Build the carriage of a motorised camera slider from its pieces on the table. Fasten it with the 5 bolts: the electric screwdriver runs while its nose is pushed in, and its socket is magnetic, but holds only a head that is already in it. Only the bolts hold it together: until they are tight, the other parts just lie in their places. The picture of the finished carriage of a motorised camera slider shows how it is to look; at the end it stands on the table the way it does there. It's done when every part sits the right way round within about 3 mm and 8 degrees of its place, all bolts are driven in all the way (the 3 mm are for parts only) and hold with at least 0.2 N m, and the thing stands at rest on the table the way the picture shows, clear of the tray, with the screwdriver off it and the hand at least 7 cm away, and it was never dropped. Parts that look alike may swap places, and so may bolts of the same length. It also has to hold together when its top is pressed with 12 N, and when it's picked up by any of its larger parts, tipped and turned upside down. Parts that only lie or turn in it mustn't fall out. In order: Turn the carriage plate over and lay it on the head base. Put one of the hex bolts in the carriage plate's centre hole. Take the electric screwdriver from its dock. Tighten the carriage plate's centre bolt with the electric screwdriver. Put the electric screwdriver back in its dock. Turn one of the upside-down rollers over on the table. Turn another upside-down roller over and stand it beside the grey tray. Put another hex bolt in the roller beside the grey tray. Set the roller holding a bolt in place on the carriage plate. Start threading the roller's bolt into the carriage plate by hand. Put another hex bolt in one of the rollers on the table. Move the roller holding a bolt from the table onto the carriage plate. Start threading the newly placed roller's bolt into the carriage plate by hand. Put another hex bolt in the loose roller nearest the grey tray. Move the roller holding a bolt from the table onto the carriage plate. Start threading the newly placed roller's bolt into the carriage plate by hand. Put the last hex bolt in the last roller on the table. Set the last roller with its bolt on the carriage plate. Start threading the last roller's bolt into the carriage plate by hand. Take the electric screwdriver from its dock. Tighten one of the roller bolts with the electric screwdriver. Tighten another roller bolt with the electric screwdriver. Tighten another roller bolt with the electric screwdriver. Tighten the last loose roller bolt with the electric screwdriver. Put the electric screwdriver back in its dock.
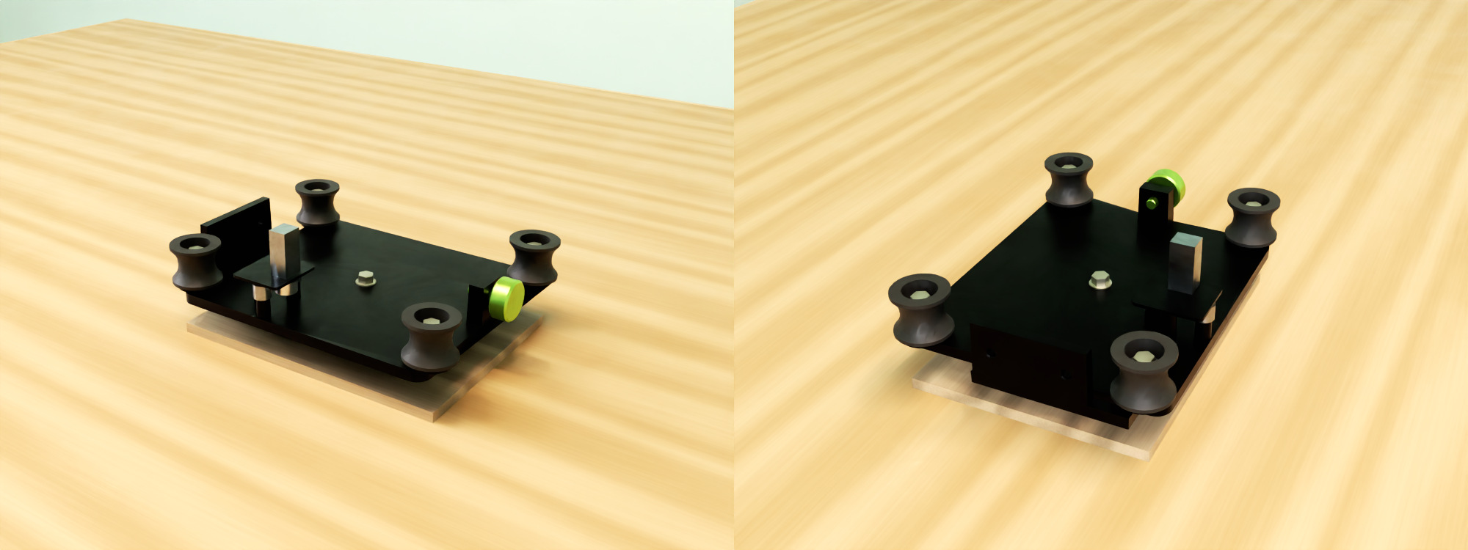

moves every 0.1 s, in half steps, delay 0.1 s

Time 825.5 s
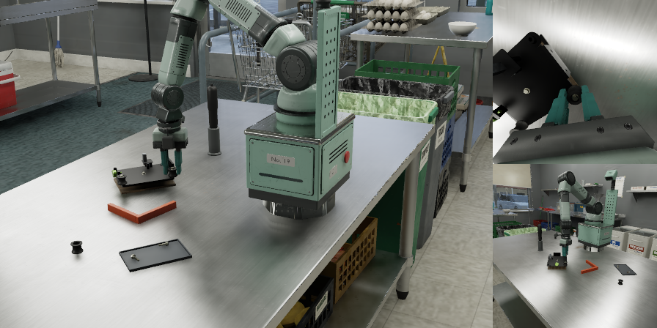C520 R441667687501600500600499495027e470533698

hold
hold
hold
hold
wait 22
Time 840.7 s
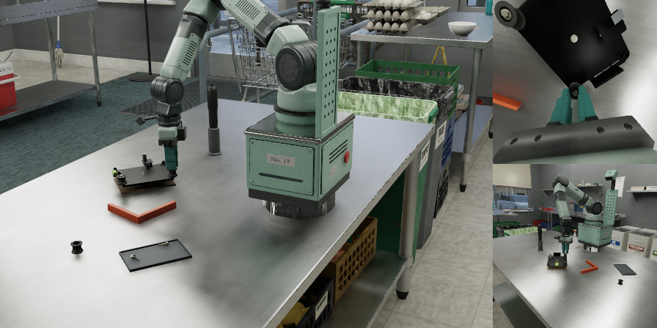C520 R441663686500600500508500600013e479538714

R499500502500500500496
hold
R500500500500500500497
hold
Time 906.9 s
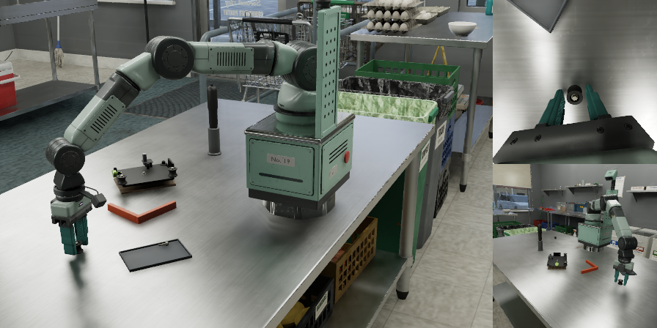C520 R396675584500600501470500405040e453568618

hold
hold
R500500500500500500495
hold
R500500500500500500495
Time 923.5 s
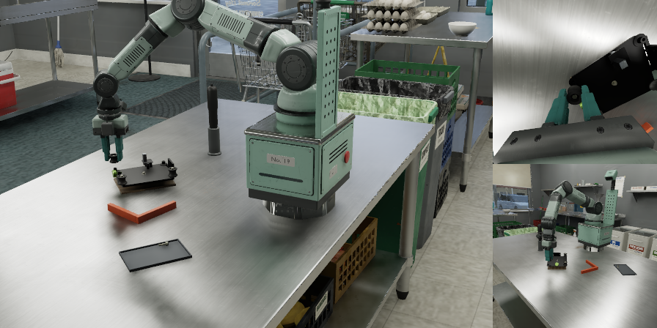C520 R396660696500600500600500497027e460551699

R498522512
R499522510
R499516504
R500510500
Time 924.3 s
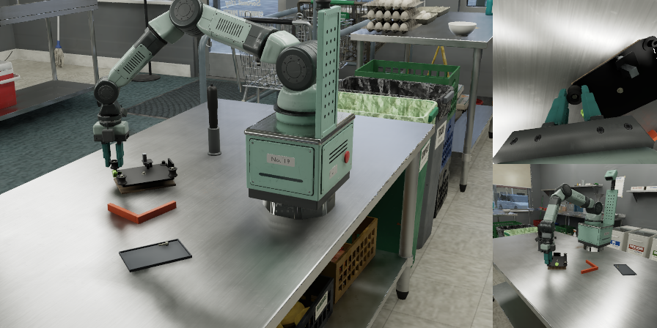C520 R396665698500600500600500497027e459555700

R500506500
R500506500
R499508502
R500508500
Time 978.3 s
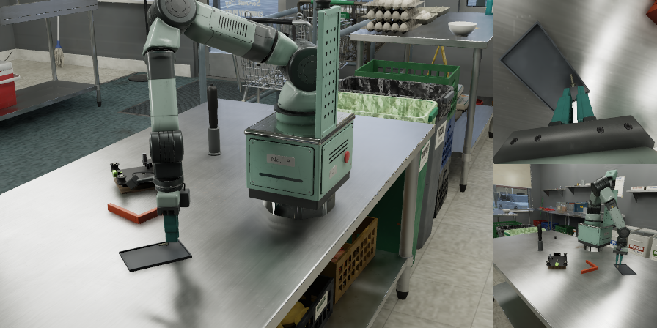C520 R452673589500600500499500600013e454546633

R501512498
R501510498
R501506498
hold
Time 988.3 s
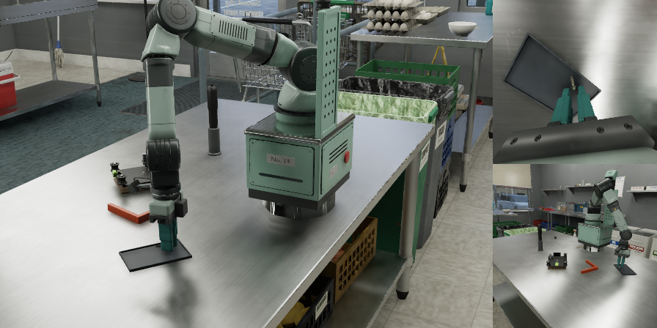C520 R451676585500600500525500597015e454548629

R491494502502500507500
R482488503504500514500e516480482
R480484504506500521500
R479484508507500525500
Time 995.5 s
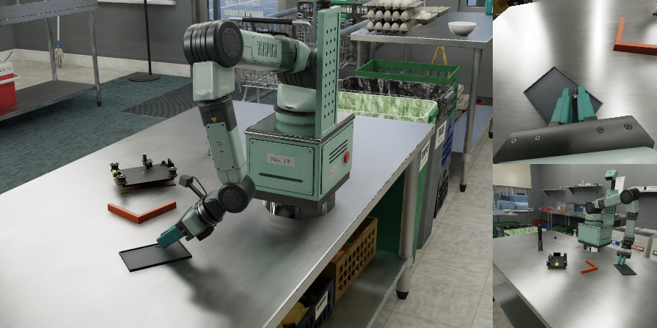C520 R446673587423561520525500597015e481557586

R499508498
hold
R500504500
R502504501500500500495
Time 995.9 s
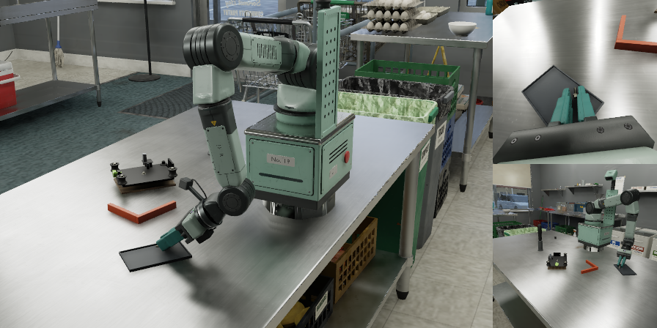C520 R446673586423560519525500597015e481558586

hold
hold
R502504501500500500497
hold
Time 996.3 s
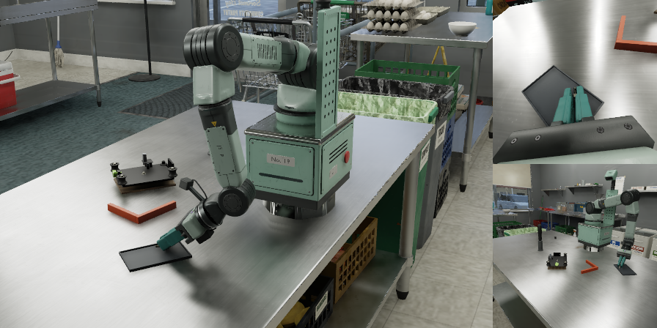C520 R446673586422560520525500597008e481558586

hold
hold
R500504500501500498497
hold
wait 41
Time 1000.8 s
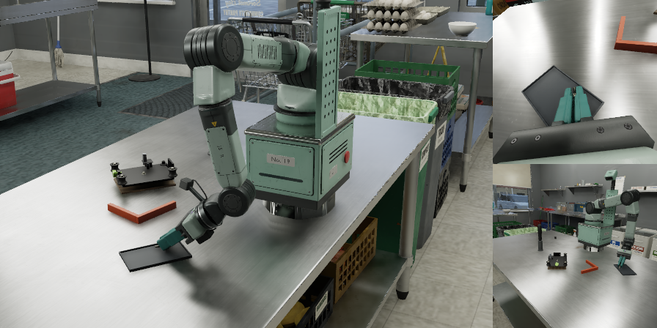C520 R446673586422560520525500597008e481558586

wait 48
R501496502
R499480502
R497458511499504498500
R490440533497510495500
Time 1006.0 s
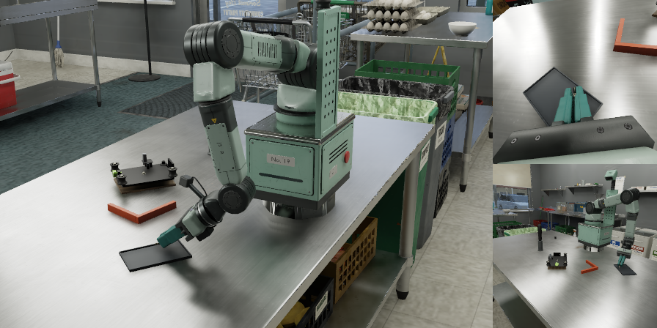C520 R446669587423560520525500597008e481554587

R485428556498516491500
R479422571497520489500
R476420579497524489500
R475420584497524491500
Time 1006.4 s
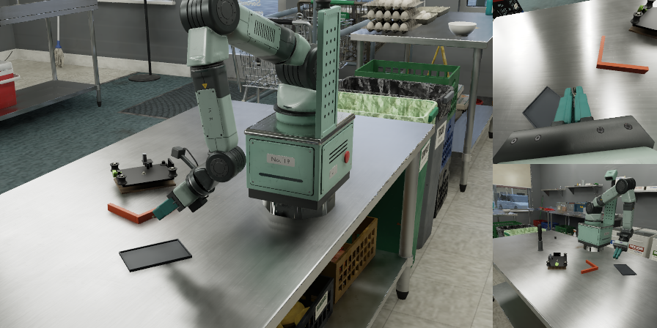C520 R442654600430566528538500593008e479536600

R475422582495524488500
R475426582495524488500
R475430582495526490500
R477436589495526490500
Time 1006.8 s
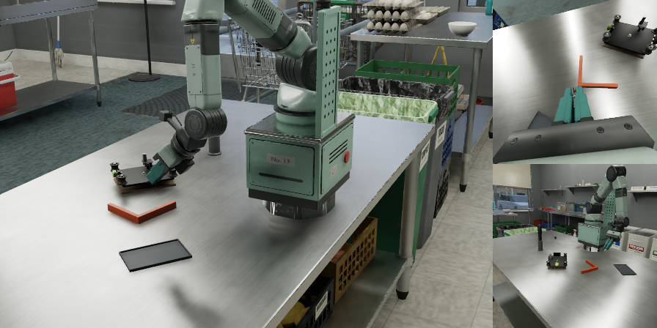C520 R438639617441572537553500585008e481519618

R479440596493528488500
R485448598491530487500
R488456601489532488500
R493468607489532488500
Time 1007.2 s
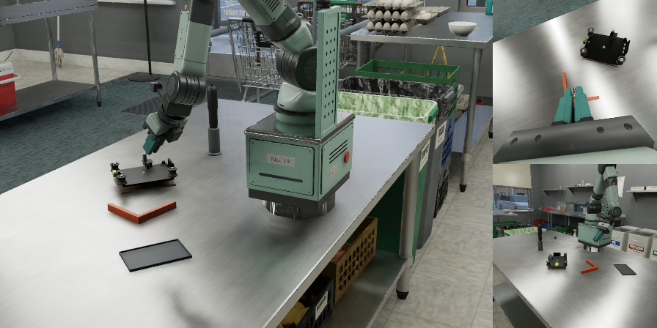C520 R434628637456579543569499572008e486507635

R499478608489532488500
R506486611487534488500
R512492612486534490500
R516494613486534492500
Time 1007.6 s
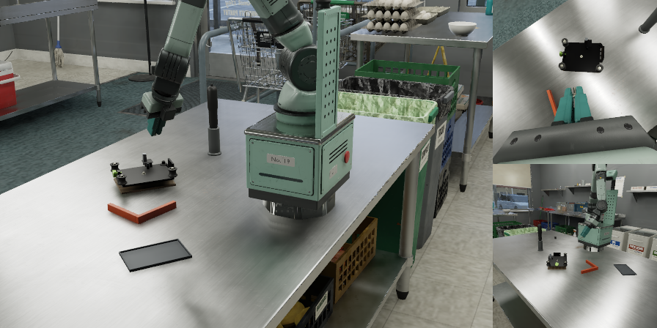C520 R435625660473586544584499554008e489503648

R519496612486534492500
R522496607486534492500
R527498604485534493500
R533500606483534493500
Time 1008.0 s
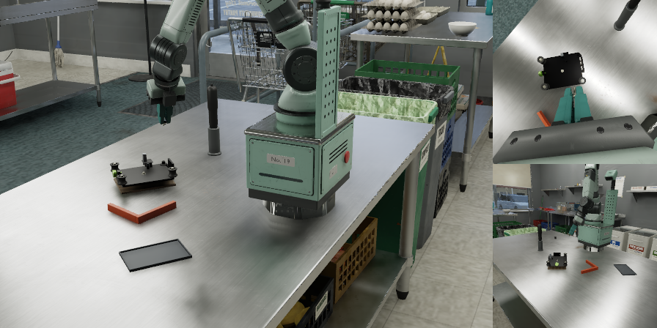C520 R440624682488591539595499532008e491501661

R538500603483534495500
R544498605482534497500
R550498598484534497500
R557498596484534497500
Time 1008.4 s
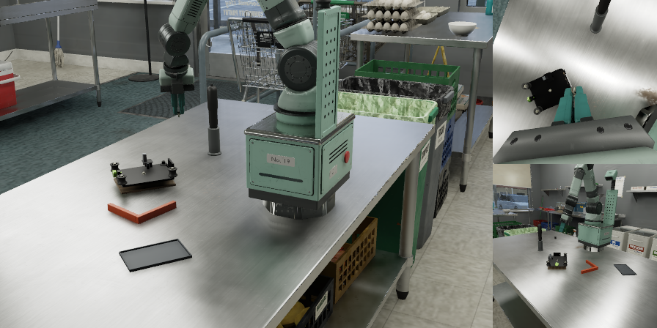C520 R449624703499596529600499509008e496501674

R559496595484534499500
R558496591484532499500
R563498590483534501500
R566502585483534501500
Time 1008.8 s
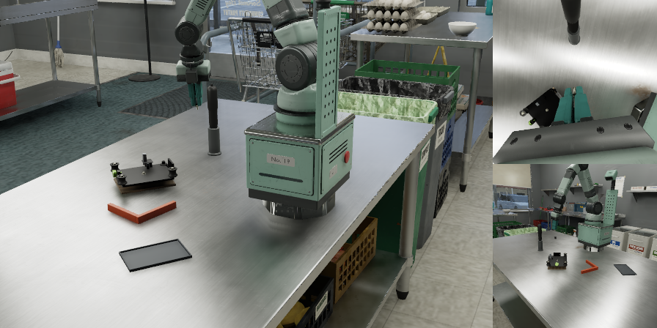C520 R462623722504599516599498485008e503502687

R572502580484532504500
R579502578484532504500
R586502576486534504500
R589502571486532506500
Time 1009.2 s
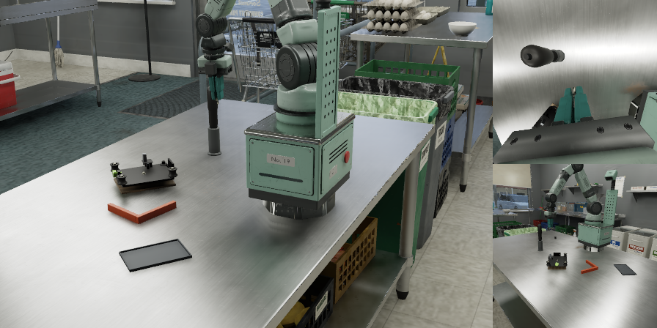C520 R477624738504600504593498463008e512503697

R594500568486532506500
R590498561486532506500
R591500559485532508500
R590502554487530509500
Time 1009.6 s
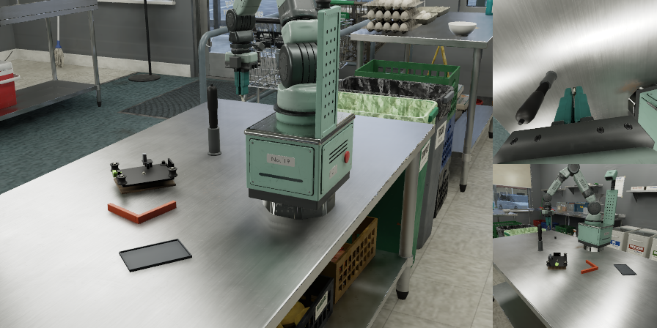C520 R496623751498600493582497443008e524505706

R595508552489532509500
R597510546489532509500
R599518538488530511500
R605526534488530511500
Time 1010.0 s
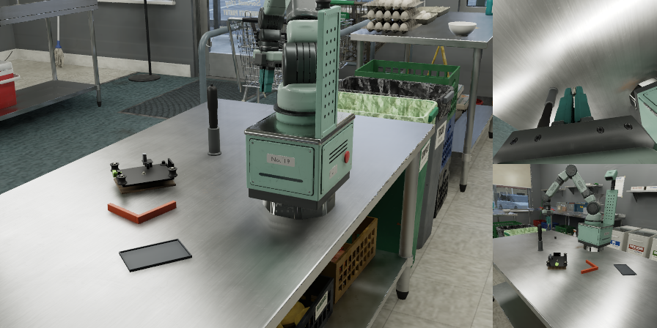C520 R516626760489598486568497426008e537510713

R602536529491528510500
R596542527493526510500
R596552522493526510500
R589558516493526510500
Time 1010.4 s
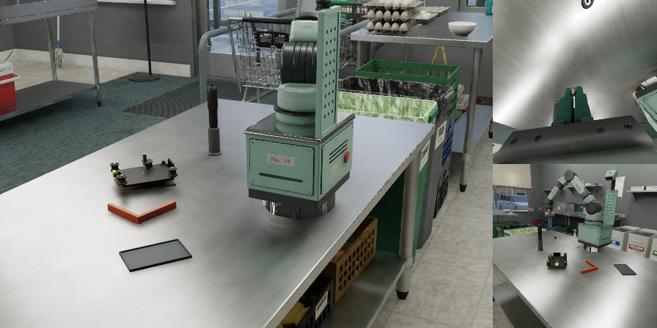C520 R537634766478596483552497415008e551518720

R589564510495524511500
R589568508495524511500
R588568508497524510500
R586566507497524510500
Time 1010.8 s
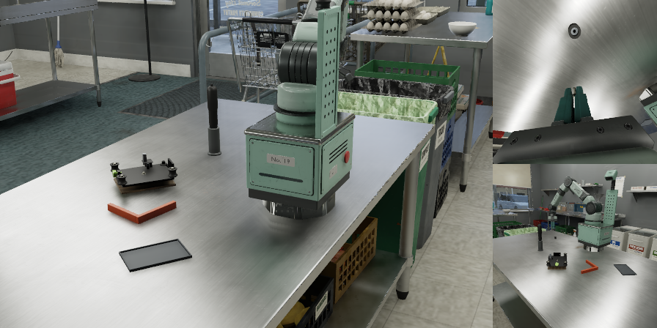C520 R555648767467593484537497407008e566530726

R588566508497522510500
R581564508497520510500
R564558509498518508500e547566510
R538546505498510506500
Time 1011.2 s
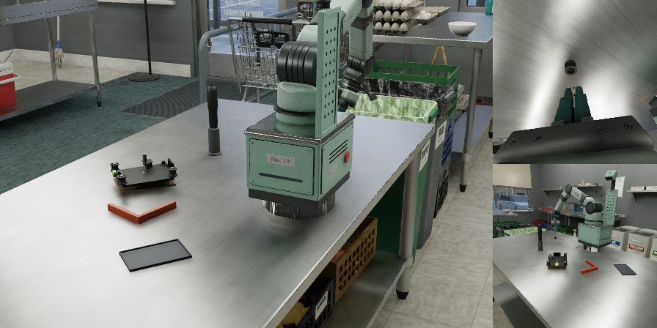C520 R571661769459590487523496403008e579544728

R516532503499504502500
R504518501
hold
hold
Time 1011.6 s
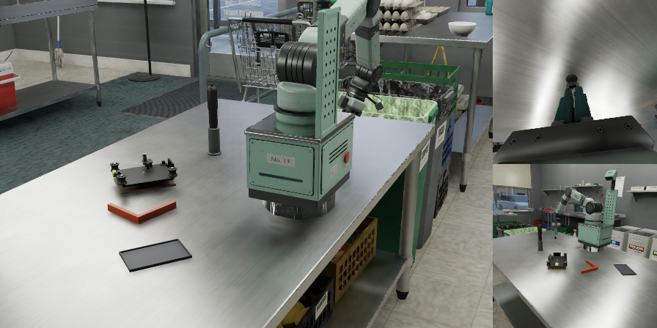C520 R573665769458590487522496402008e581549729

hold
hold
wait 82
R500504500
R498508501
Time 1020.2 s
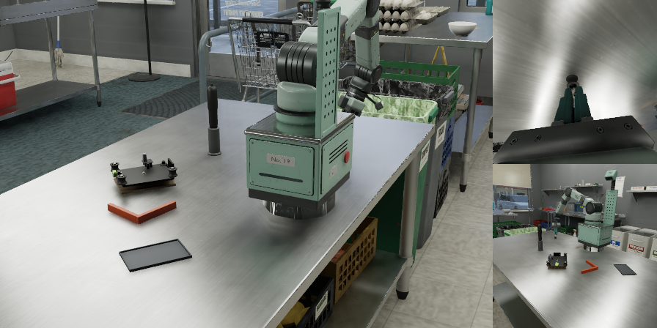C520 R573665769458590487522496402008e581549729

R495510503
R495510503
R496510501
R498512501
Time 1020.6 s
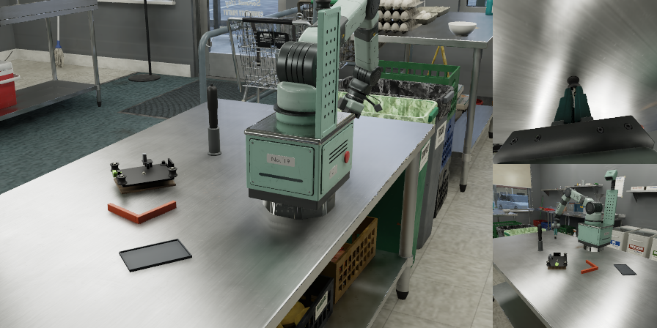C520 R572667770458590487522496402008e580550729

R498510499
R498506499
R500502500
R500502500
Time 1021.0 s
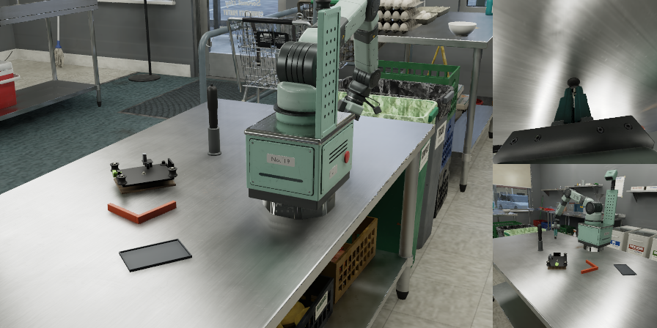C520 R572669770458590487522496402008e581551730

R500502500
hold
hold
R501502498
hold
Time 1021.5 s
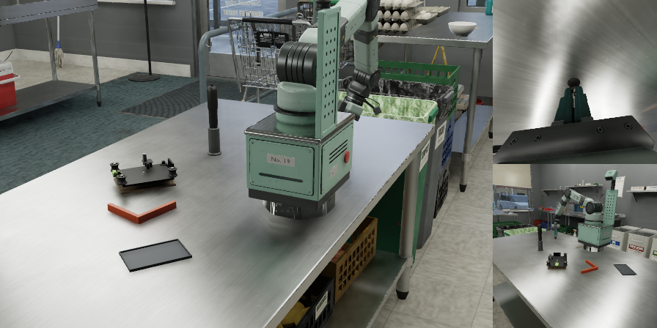C520 R572669770458590487522496402008e581552730

R502502501
hold
R500500500
R498502499
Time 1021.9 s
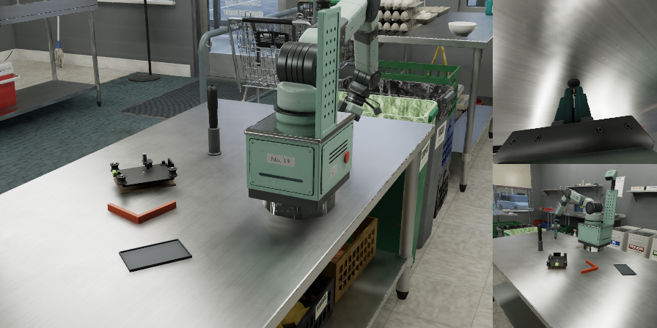C520 R572669770458590487522496402008e581552730

hold
R500504500
hold
hold
R500502500
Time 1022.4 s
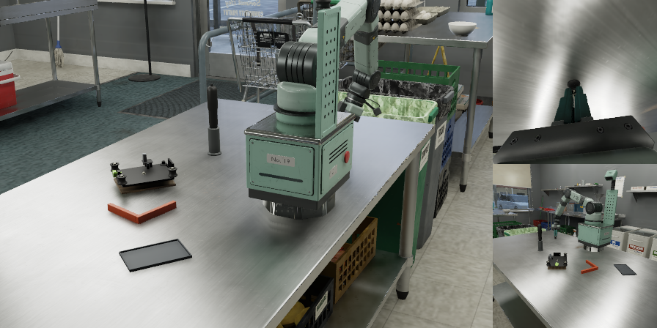C520 R572670770458590487522496402008e581552730

hold
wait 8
R500500500500500500507
hold
hold
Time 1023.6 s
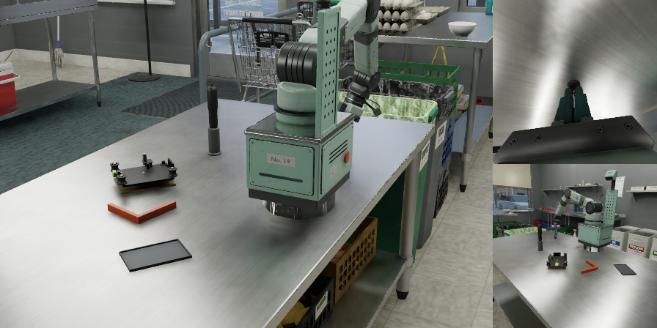C520 R572670770458590487522496402008e581553730

hold
R500498500501500498525
R498492499502500492500
R498490499505500485500
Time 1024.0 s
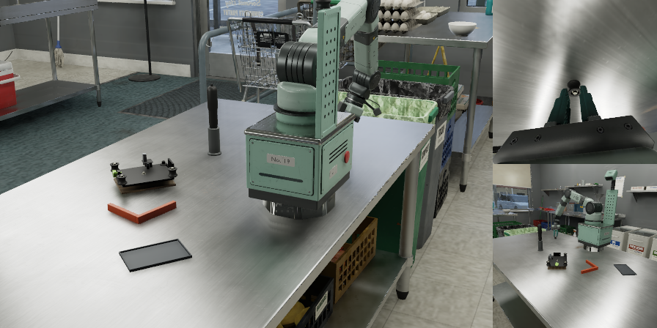C520 R572670770459590488522496402036e580551730

R498494499507500477500
R496500499509500471500
R496502501509498469500
R496502499510498467500
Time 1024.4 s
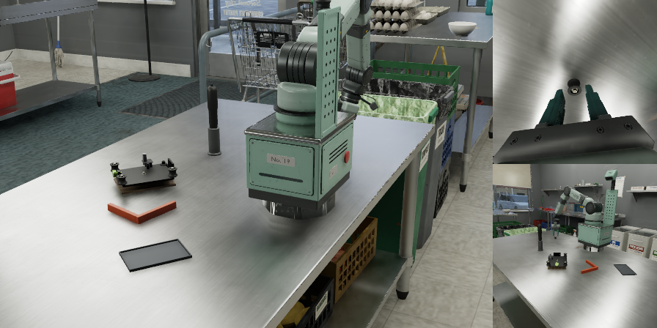C520 R571669769475596492521498402040e571544732

R497502497509500469500
R496500499509500471500
R498500499506500479500
R498500499505500485500
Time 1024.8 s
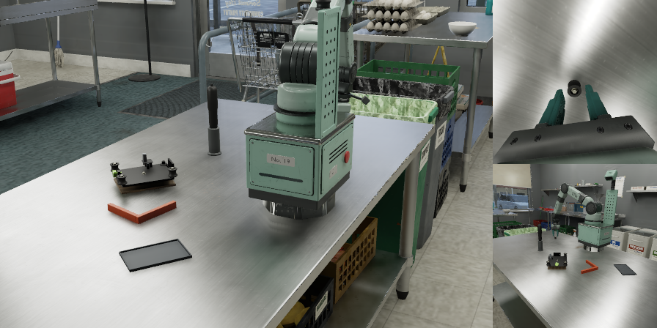C520 R570669769495600498522499402040e559539734

hold
hold
hold
hold
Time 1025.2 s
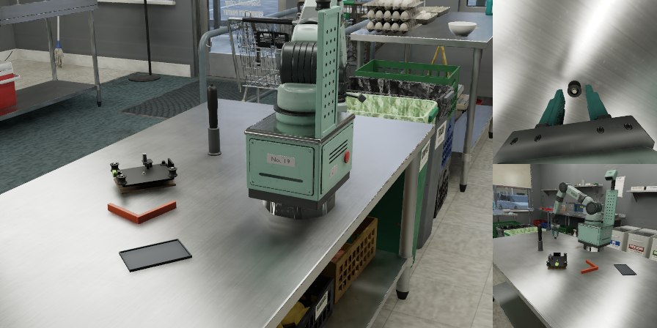C520 R570669769500600500521500402040e556538734

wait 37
R500508500
R501520502
R501528502
R500526500
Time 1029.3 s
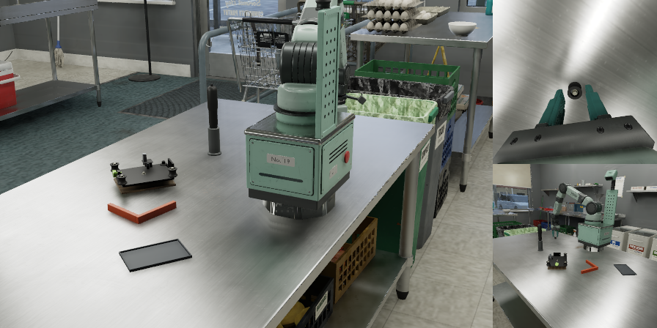C520 R570673769500600499521500402040e557541736

R500516500
R500508500
hold
hold
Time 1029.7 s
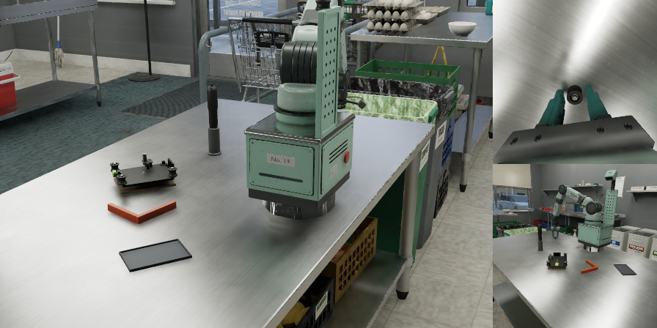C520 R570675769500600500521500402040e557543736

R500500500500500500495
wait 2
R500500500500500500495
hold
R498500499500500500495
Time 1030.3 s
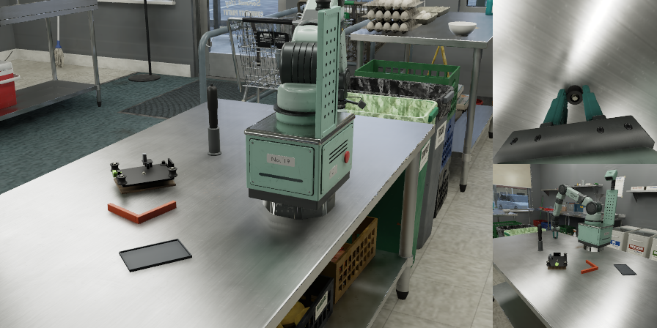C520 R570675769500600500521500402031e557543736

hold
R500500500500500500495
hold
hold
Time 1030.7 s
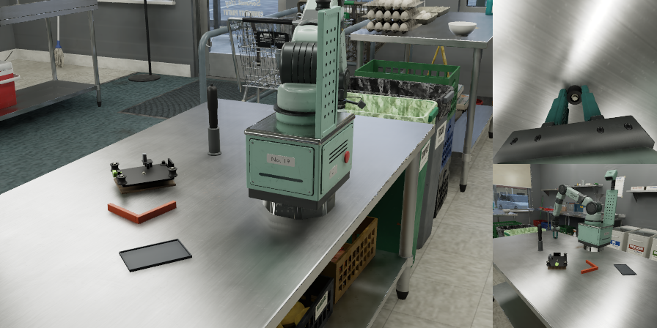C520 R570675769500600500521500402027e557543736

hold
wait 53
R500490500
R498472499
R489450497500496500500
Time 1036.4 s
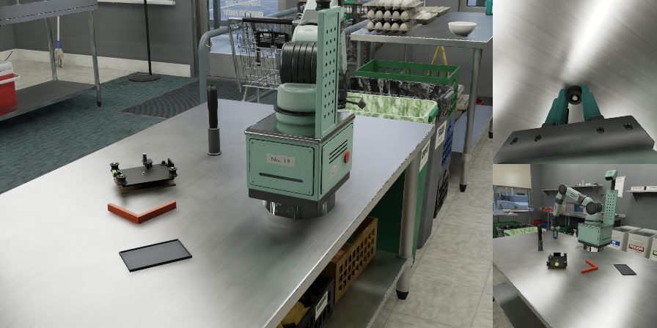C520 R570674769500600500521500402027e557541735

R472434489500488500500
R450428479500480500500
R433428472500474500500
R422430466500470500500e443432460
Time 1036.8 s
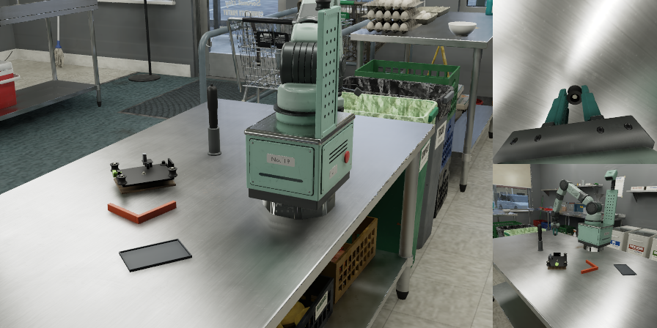C520 R563661766500600500531500405027e550528729

R419430463498468499500
R415434462498466499500
R413442461498464499500
R410450460500464500500
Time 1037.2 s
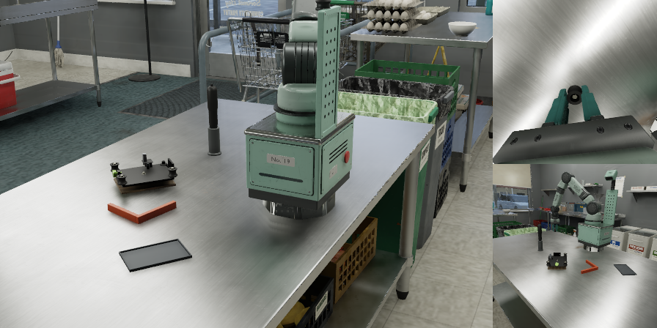C520 R546647759500600500552500415027e539515719

R407460462499464502500
R403466460499462502500
R401474460500462500500
R403482456500462500500
